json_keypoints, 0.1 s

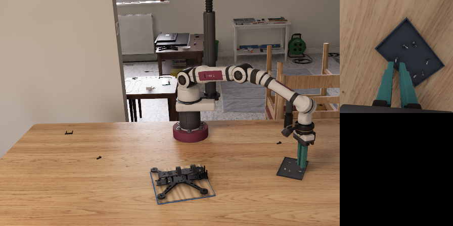R 349 443 40, 0 0 -100, -94 -33 0, 11. Camera 1703 94 830, -92 -10 -38, -9 99 -6
{"arm": {"points": [349.3, 442.4, 159.7, 363.5, 447.7, 39.6, 334.2, 437.4, 39.7]}}

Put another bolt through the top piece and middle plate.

{"arm": {"points": [351.6, 436.9, 152.8, 366.4, 441.3, 32.8, 337.0, 431.2, 32.9]}}
